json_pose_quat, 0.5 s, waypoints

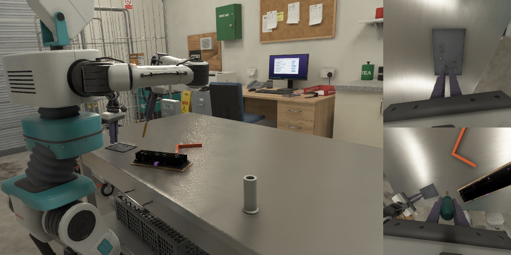R 448 -20 211, 0 41 -91, -54 -77 -35, 30. L 474 291 33, -2 13 -99, -99 -15 0, 12. Base. Camera -490 -983 472, 77 59 -25, 59 -80 -6
{"right": {"position": [0.448, -0.020, 0.211], "rotation": [0.202, -0.938, 0.276, 0.059], "gripper": 0.030}, "left": {"position": [0.474, 0.291, 0.033], "rotation": [0.043, -0.757, 0.650, 0.048], "gripper": 0.012}, "base": [0.000, 0.000, 0.000]}

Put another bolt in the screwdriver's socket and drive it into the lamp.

{"right": {"position": [0.448, -0.020, 0.212], "gripper": 0.000}, "left": {"position": [0.475, 0.288, 0.027], "rotation": [0.043, -0.760, 0.646, 0.048]}}
